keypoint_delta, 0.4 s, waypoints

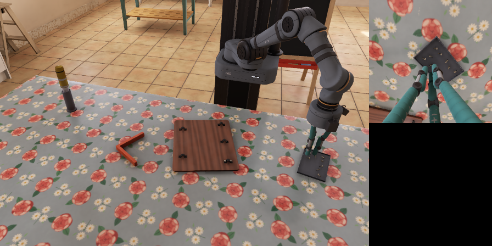R 461 721 775, -1 100 0, 88 1 -47, 15. Base. Camera 766, -1 60 80, 100 1 0

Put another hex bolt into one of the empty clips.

R508500500500500501501500501 B500500500
